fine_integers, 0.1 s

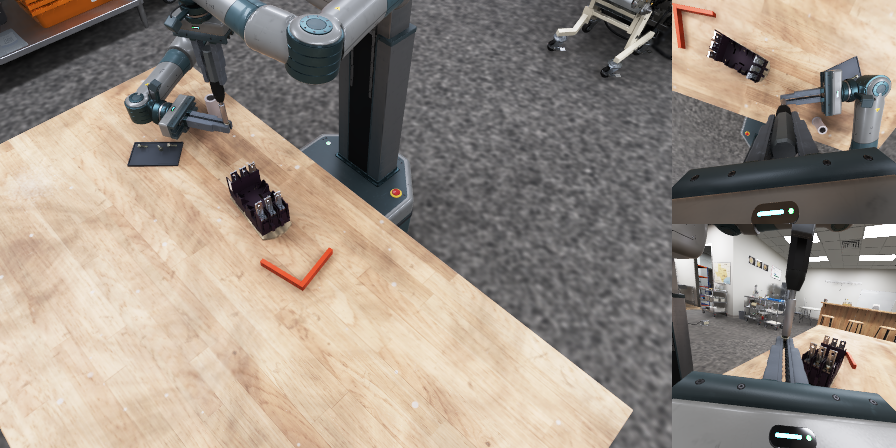R 516 36 147, -50 87 -1, 87 50 0, 6. L 514 36 308, -2 0 -100, 50 -87 -1, 29. Base. Camera 1005 968 1083, -41 -42 -81, -72 70 0
51555,3592,14682,-8215,-14193,-8149,582,51399,3643,30813,-30337,-8083,359,2902,0,0,0

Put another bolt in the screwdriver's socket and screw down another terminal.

51530,3583,15372,-8152,-14131,-8167,694,51371,3649,30739,-30372,-8090,184,17,-3,15,1
